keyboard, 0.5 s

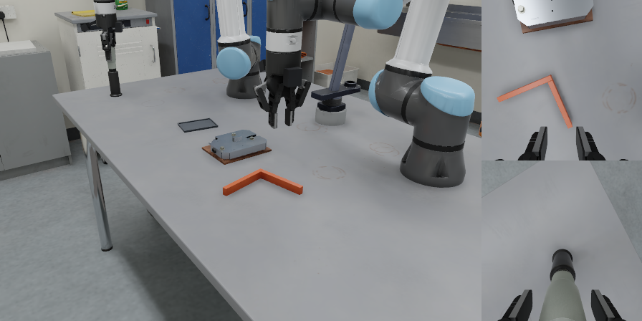R -503 333 1635, -2 100 0, -6 0 100, 62. L 90 326 903, 0 100 0, 92 0 40, 31. Camera 498, 0 44 90, 100 1 0

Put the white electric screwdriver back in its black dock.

R> a1 r39
